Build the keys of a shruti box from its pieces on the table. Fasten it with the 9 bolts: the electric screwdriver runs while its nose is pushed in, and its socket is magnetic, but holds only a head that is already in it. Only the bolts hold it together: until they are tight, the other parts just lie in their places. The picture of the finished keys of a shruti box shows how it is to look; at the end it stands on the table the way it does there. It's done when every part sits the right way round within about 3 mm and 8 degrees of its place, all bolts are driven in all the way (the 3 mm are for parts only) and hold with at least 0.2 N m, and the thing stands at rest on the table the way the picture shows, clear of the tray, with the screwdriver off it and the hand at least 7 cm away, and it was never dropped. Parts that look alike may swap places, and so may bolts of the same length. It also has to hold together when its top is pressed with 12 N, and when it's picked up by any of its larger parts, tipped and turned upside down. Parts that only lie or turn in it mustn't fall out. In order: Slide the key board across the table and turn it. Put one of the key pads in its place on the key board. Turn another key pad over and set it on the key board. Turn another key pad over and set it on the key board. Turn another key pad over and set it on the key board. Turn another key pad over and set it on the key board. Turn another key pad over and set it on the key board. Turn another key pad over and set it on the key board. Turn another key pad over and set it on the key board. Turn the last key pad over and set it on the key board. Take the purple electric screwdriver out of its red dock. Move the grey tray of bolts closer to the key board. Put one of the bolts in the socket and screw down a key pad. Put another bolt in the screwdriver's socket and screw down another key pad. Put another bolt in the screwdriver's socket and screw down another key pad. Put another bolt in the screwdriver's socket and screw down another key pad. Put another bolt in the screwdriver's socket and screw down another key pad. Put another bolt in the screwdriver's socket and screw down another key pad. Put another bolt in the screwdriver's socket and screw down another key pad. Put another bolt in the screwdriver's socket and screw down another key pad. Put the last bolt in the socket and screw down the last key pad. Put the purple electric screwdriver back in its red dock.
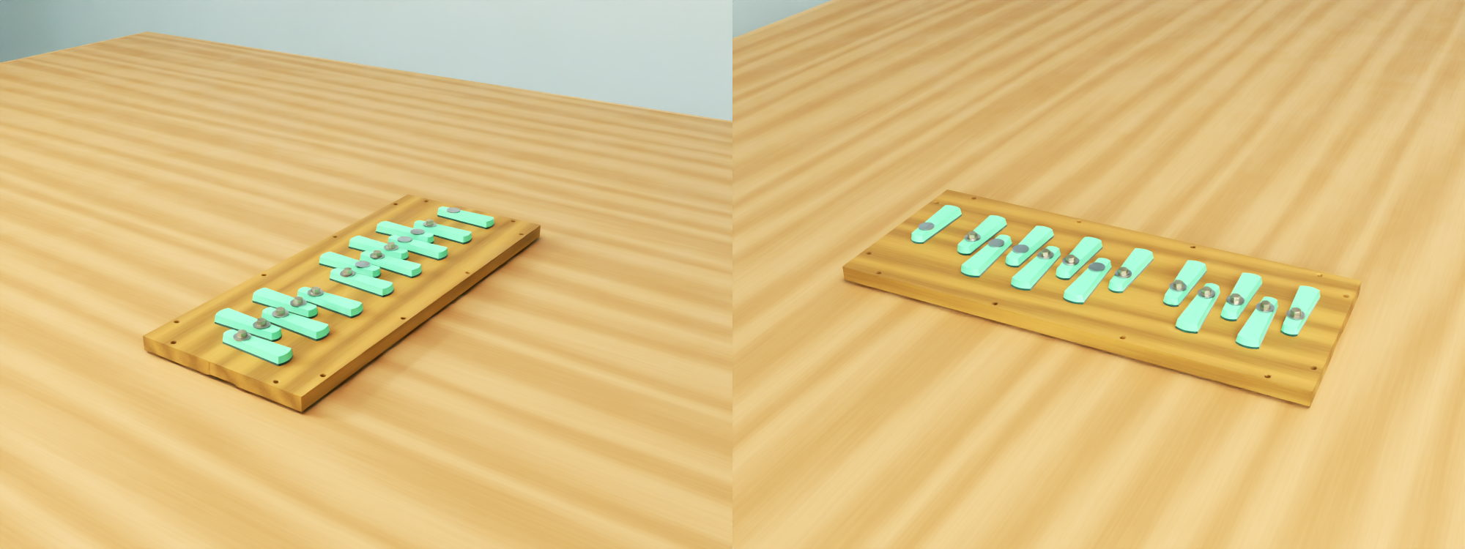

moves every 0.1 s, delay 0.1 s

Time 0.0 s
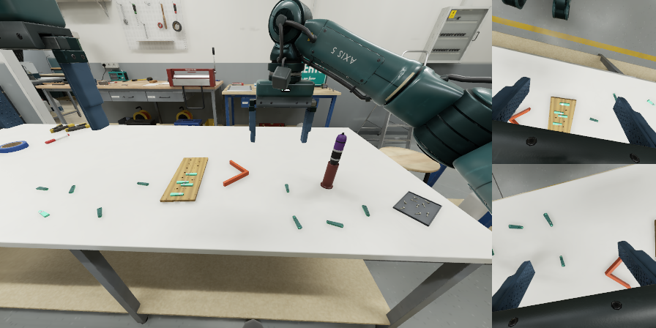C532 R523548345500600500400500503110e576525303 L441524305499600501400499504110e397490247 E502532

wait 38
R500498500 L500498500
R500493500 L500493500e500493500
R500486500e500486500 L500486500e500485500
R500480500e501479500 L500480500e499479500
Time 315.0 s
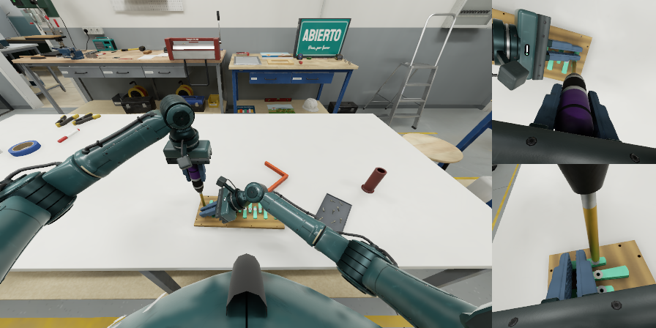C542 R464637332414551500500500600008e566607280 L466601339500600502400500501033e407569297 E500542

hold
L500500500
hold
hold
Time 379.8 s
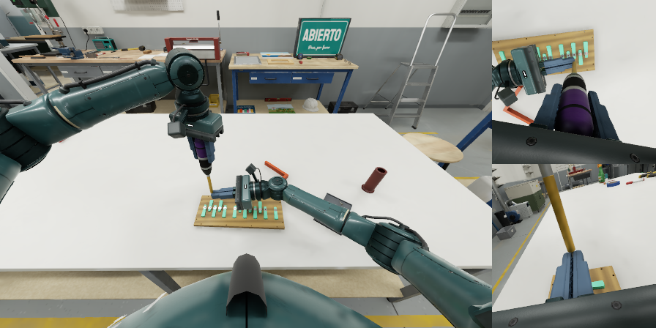C542 R475620338401515500500500600002e582598286 L476580338500600503407499537033e410542303 E500542

hold
R500500500500500500514
R500500500500500500507
hold
hold
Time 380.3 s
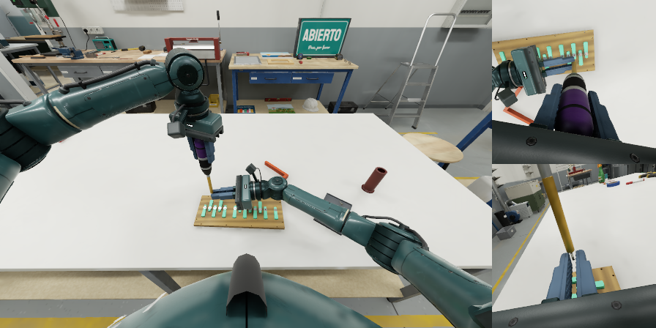C542 R475620339401515500500500600007e582598286 L476580338500600503407499537033e410542303 E500542

R501501500
R504501500
R506503499500500498500
R506509496500500493500
R503516492500500487500
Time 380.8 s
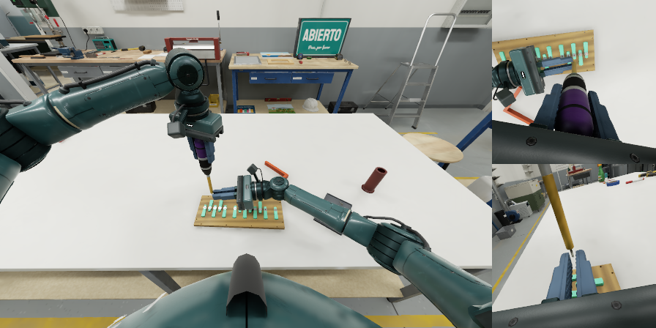C542 R477621338402518500500500600007e584597287 L476580338500600503407499537033e410542303 E500542

R497522488500500482500
R493525487500500479500 L500500500500499500500
R493522489500500482500 L500503500500497500500
R494518492500500487500 L500508500500493500500
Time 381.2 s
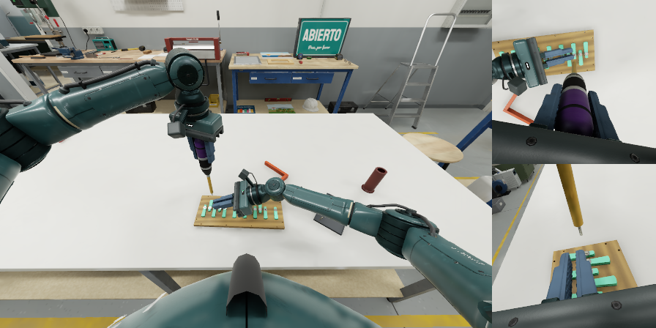C542 R475632333411546500500500600007e585587294 L476581338500600503406499535033e410542303 E500542

R496514496500500493500 L499515500500488500500
R497509499 L498521499500484500500
R498507499 L499524499499483500500
R499504499 L500523500499484500500
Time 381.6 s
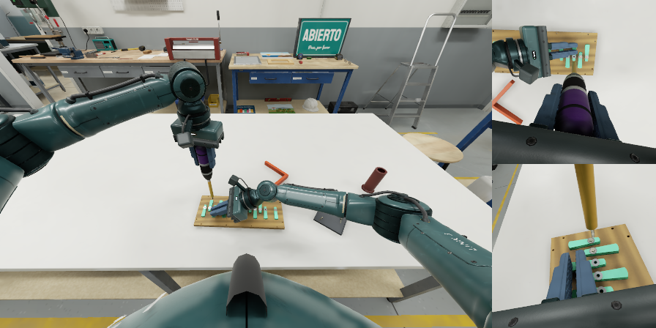C542 R474637332414551500500500600007e583586296 L475588338500600503402499517033e409547302 E500542

L501520500500487500500
L500516499500492500500
L500510500500496500500
L500505500
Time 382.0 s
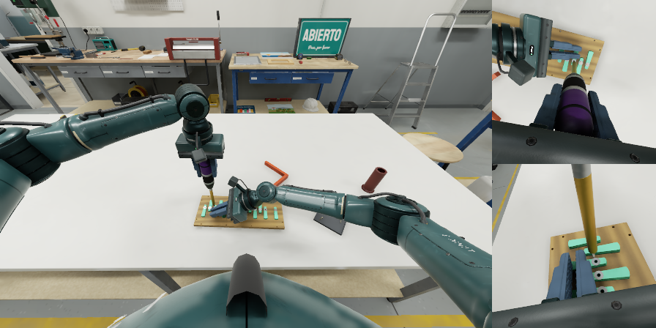C542 R473637332414551500500500600007e583586296 L475597338500600502400500501033e409550302 E500542

hold
hold
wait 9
L500499501
L500500502
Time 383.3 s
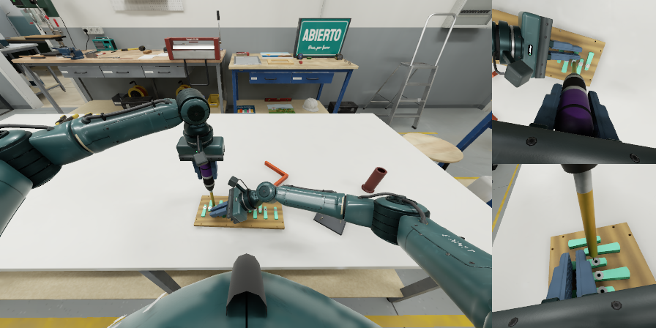C542 R473637332414551500500500600007e583586296 L475598338500600502400500500033e409551302 E500542

L501501502
L501502501
hold
L500500500
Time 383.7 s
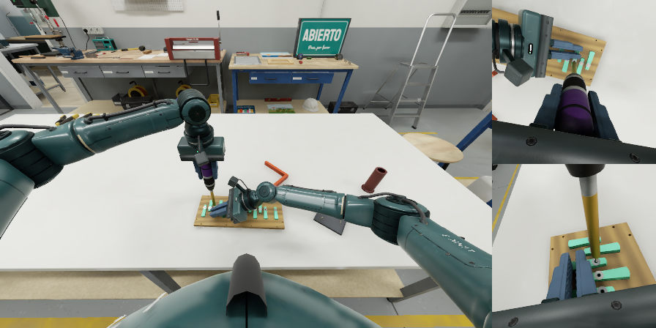C542 R473637332414551500500500600007e582586296 L476598338499600502400499500033e410551302 E500542

L499501500
hold
L499501499
hold
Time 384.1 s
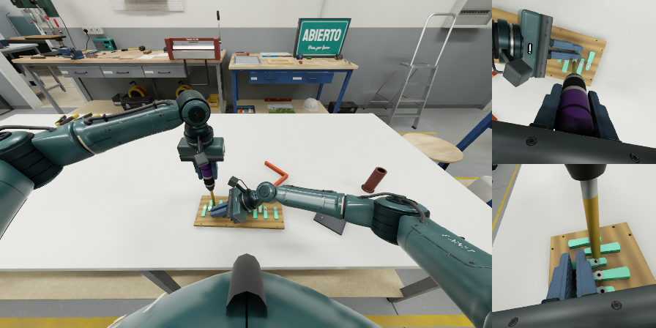C542 R473637332414551500500500600007e582586296 L475599338500600503400500500033e409551302 E500542

L500500499500500500500
L501500499
L501500500
hold
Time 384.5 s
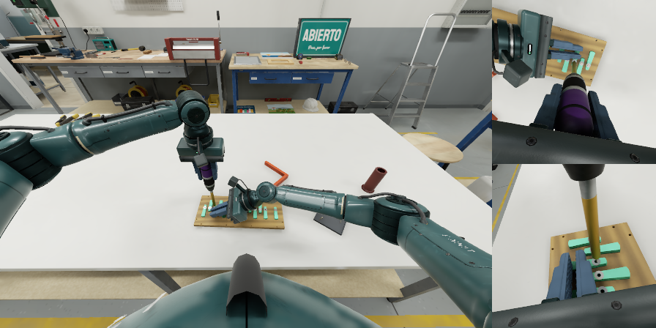C542 R473637332414551500500500600007e583586296 L476599338500600503400500500033e409551302 E500542

L500499501
hold
L500499500
L500500500
hold
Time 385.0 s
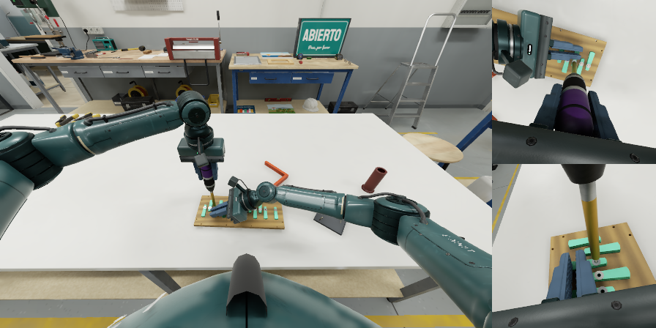C542 R473637332414551500500500600007e583586296 L475599338500600502400500500033e409551302 E500542

hold
L500500500
hold
hold
L500500500
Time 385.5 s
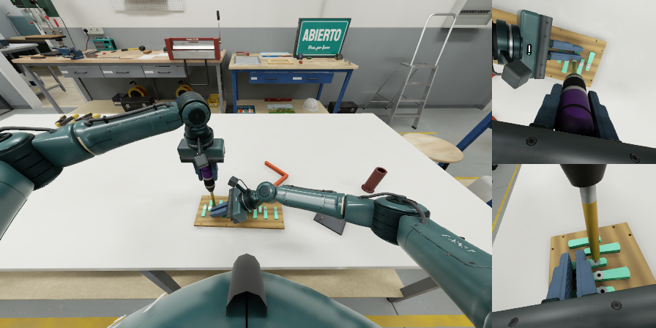C542 R473637332414551500500500600007e583586296 L475599338500600502400500500033e409552302 E500542

hold
L500500500
L500500500
hold
L500501500
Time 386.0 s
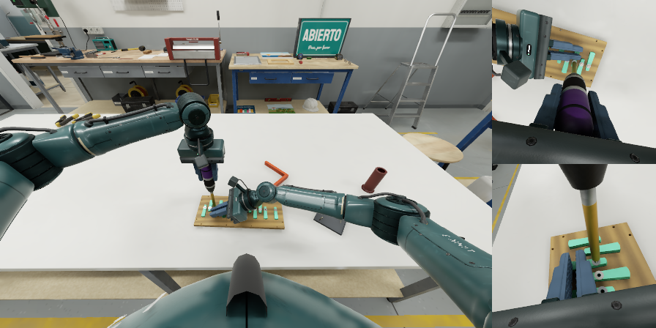C542 R473637332414551500500500600007e583586296 L475600338500600503400500500033e409552302 E500542

hold
hold
hold
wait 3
Le513552496
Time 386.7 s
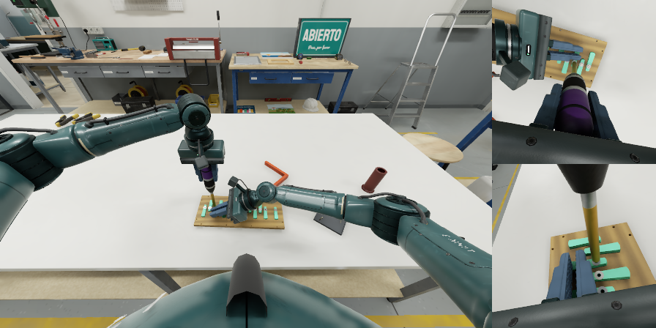C542 R473637332414551500500500600007e583586296 L475600338500600503400500500033e409552302 E500542

hold
L498502501
hold
hold
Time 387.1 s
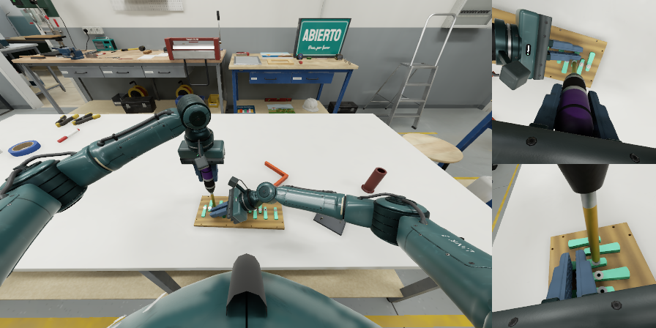C542 R473637332414551500500500600007e582586295 L475601338500600502400500500033e412566301 E500542

hold
hold
L500500500
hold
hold
L500500500
L500501500
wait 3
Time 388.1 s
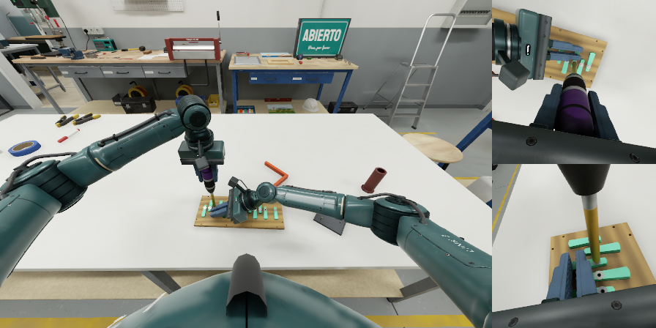C542 R473637332414551500500500600007e582586296 L475601338500600502400500500033e412566301 E500542

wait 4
Le503510499
hold
hold
hold
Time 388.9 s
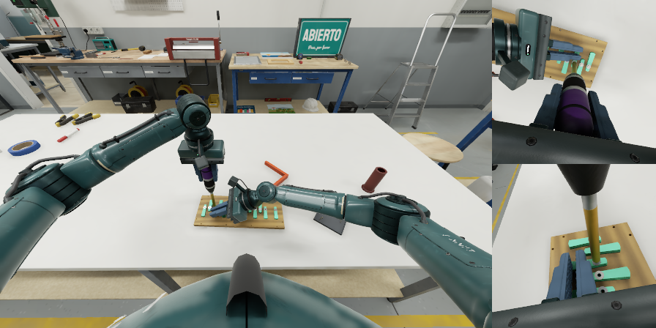C542 R473637332414551500500500600007e583586296 L475601338500600502400500500033e413568301 E500542

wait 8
L500501501
L500502501
L500503501
L500504500
hold
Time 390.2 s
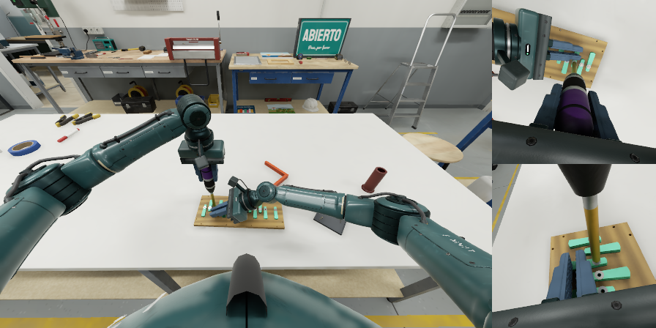C542 R473637332414551500500500600007e583586296 L475601338500600502400500500033e413568301 E500542

hold
L499504501
hold
hold
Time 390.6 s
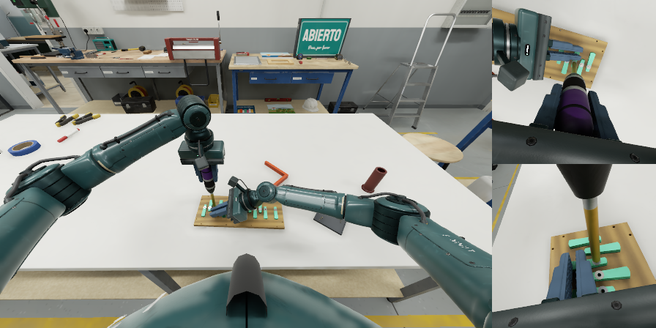C542 R473637332414551500500500600007e583586296 L475601338500600502400500500033e413568301 E500542

L500504500
hold
hold
L500504501
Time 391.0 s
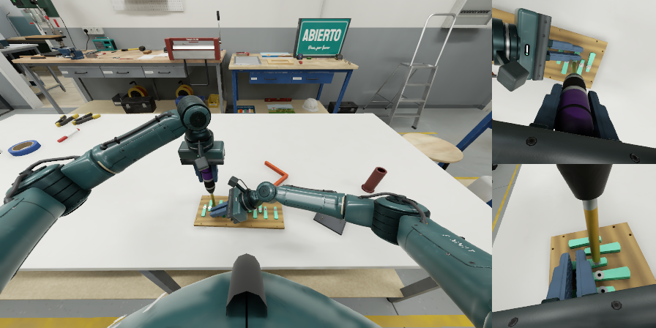C542 R473637332414551500500500600007e583586296 L475601338500600502400500500033e413568301 E500542

hold
hold
L500504500
hold
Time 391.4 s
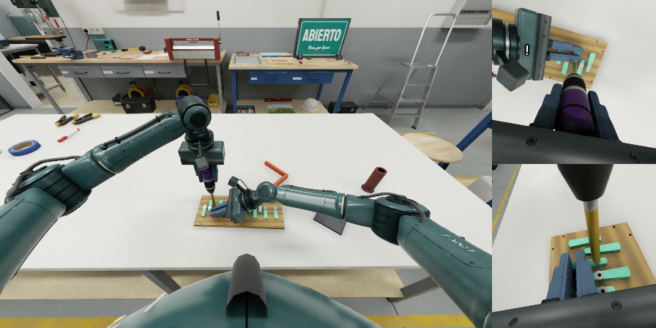C542 R473637332414551500500500600007e583586296 L475602338500600502400500500033e413568301 E500542

hold
L499505501
hold
hold
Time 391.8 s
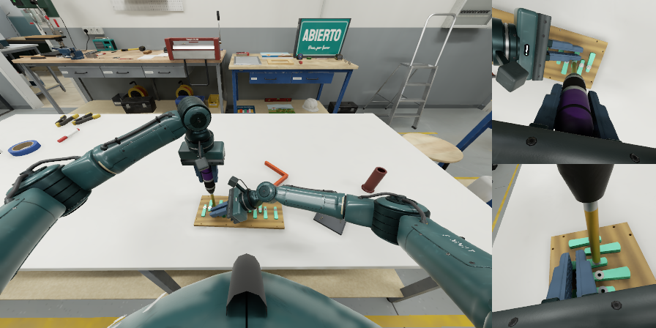C542 R473637332414551500500500600007e583586296 L475602339500600502400500500033e413568300 E500542

hold
hold
hold
hold
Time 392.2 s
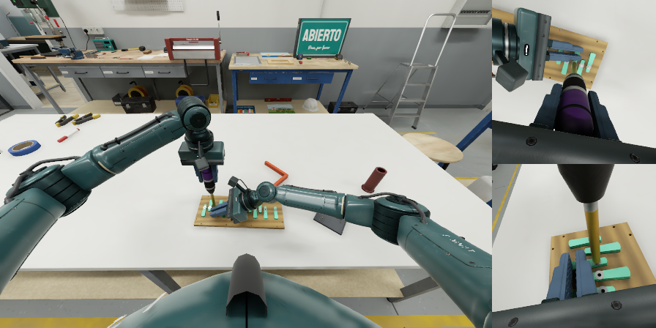C542 R473637332414551500500500600007e583586296 L475602339500600502400500500033e413568300 E500542

L500504500
L500505500
hold
hold
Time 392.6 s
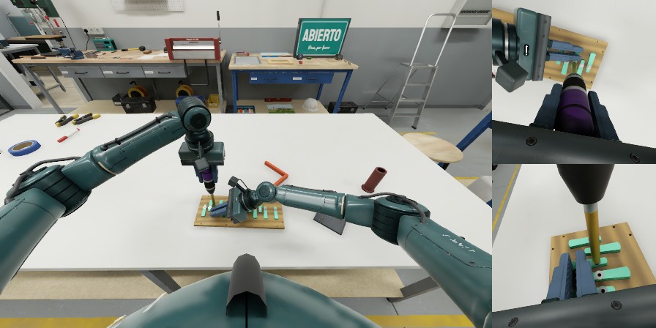C542 R473637332414551500500500600007e583586296 L475602338500600502400500500033e413568300 E500542

hold
hold
hold
hold
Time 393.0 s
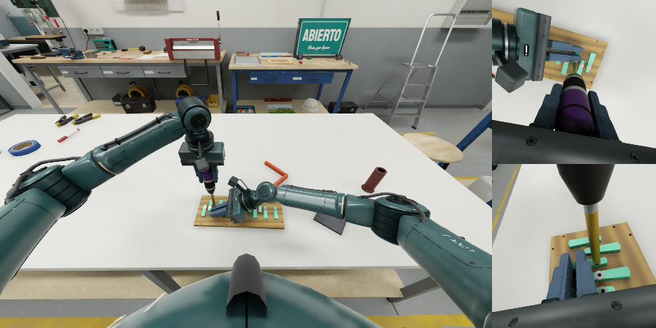C542 R473637332414551500500500600007e583586296 L475602338500600502400500500033e413568300 E500542

L500505501
hold
hold
hold
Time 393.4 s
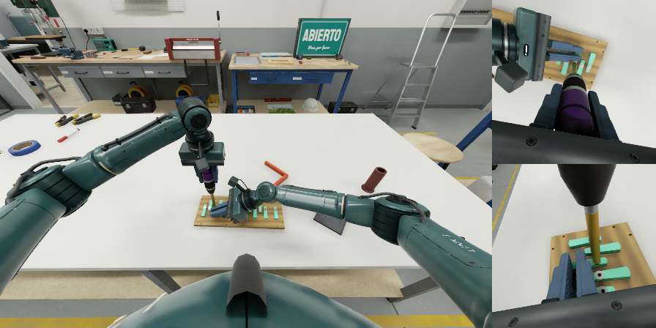C542 R473637332414551500500500600007e583586296 L475602339500600502400500500033e413569300 E500542

hold
hold
hold
hold
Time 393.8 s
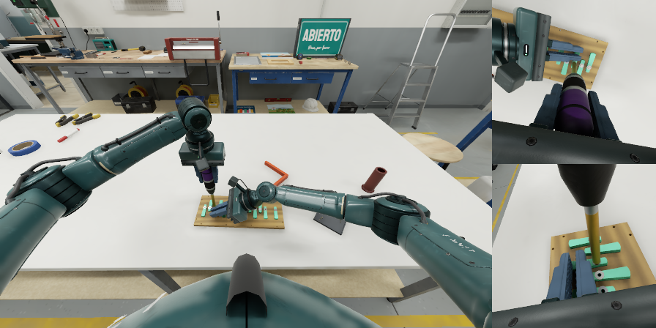C542 R473637332414551500500500600007e583586296 L475603339500600502400500500033e413569300 E500542

L500505500
hold
hold
hold
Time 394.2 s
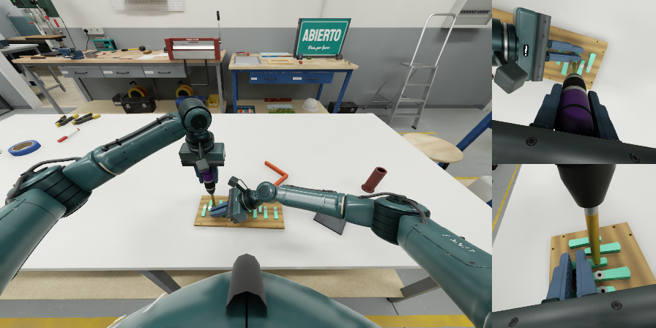C542 R473637332414551500500500600007e583586296 L475603338500600502400500500033e413569300 E500542

hold
hold
hold
hold
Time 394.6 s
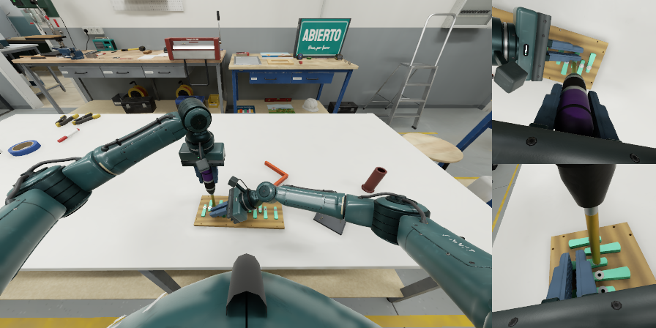C542 R473637332414551500500500600007e583586296 L475603338500600502400500500033e413569300 E500542

hold
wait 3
Le522544490
hold
hold
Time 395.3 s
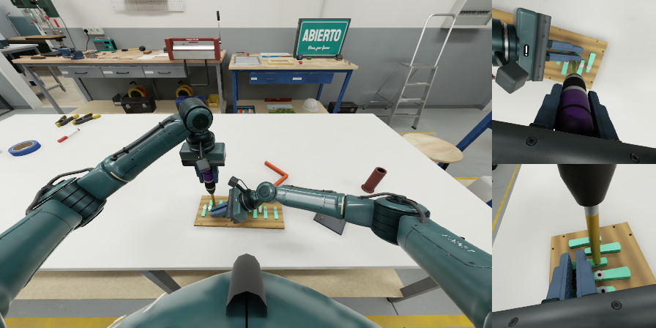C542 R473637332414551500500500600007e582586296 L475603338499600503400500500033e419579298 E500542

L499505501
hold
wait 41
R500502500 L499504500
L499503500e496497500
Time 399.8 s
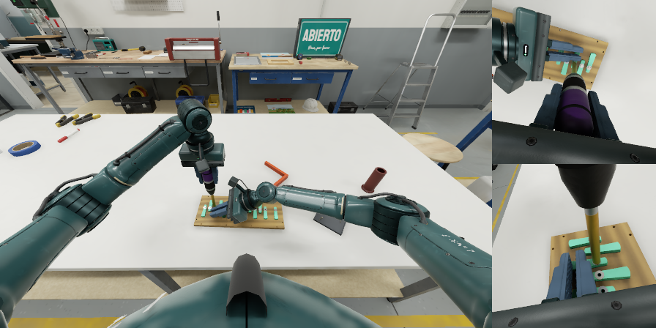C542 R473637332414551500500500600007e582586296 L475603339500600502400500500033e419579298 E500542

L500500500
L500498500e496492502
L499495500
L499491501e496489503
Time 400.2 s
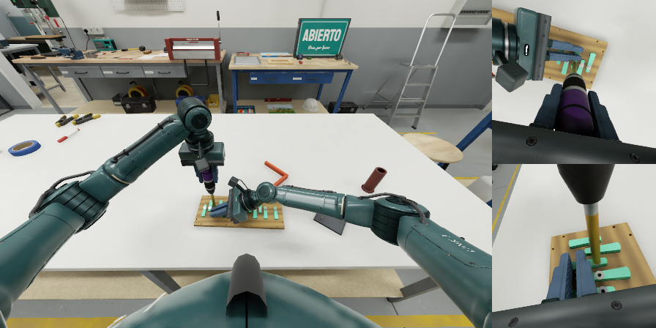C542 R473637332414551500500500600007e582586295 L475602338500600502400500500033e417577299 E500542

L500484500500501500500e496483506
L501478500500502500500e497479508
R500500500 L503474500500503500500e497474509
R500496500 L505472501500506500500e498468509
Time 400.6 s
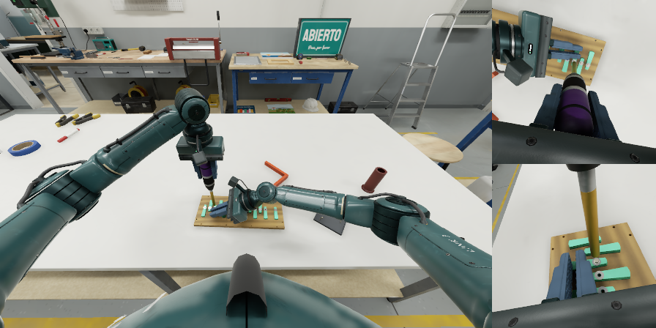C542 R473637332414551500500500600007e583586296 L476595338500600502400500502033e416567302 E500542

R502489500502498499500 L508471501500508500500e501467509
R506483500505496498500 L509472500500509500500e503470508
R514486500512492496500e513482505 L508478499500508500500e503476505
R523492501521486494500 L506484500501505500500
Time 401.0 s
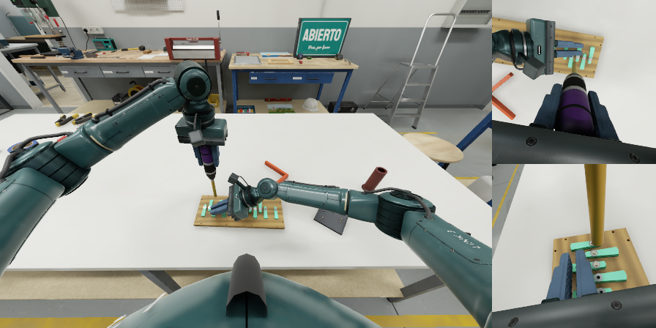C542 R476631331415553499495494600007e586580298 L479582338500600502401500514033e417554305 E500542

R530498501526482492500 L503491500501503500500e501489501
R534501500529478491500
R535500500529476491500 L500499500
R535501499529475490500
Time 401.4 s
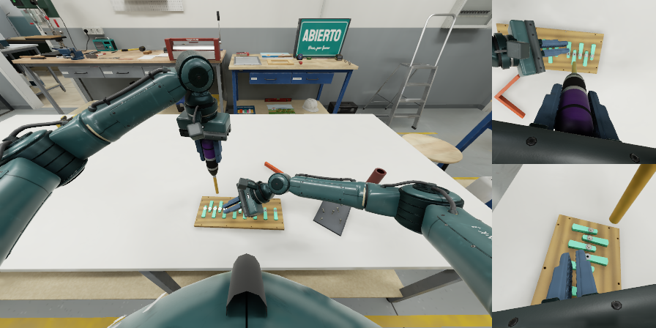C542 R489632332423564499465458583007e595576296 L480581338500600503402500518033e417553305 E500542

R535500500528474490500
R535501501526473490500
R535501501525472491500e517488496
R535501501525471491500
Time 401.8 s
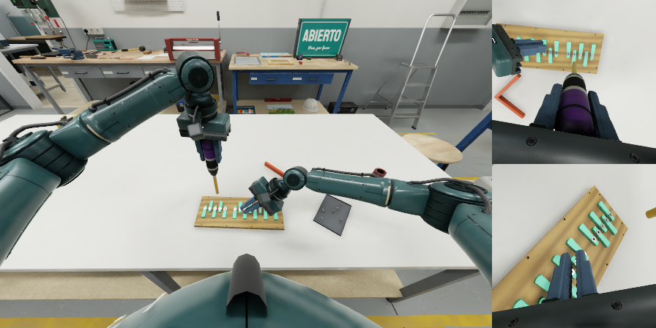C542 R507632332435576499428438533007e604570293 L480580338500600503402500518033e417553305 E500542

R536502502524470490500
R535501502523469490500
R534501501521468490500
R534501501520467490500
